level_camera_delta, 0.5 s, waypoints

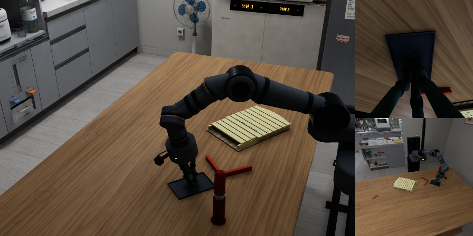R 36 927 1180, 21 97 14, -89 13 44, 10. Base. Camera 945, -1 49 87, 100 2 0

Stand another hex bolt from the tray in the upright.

R503480506500498500499 B500500500
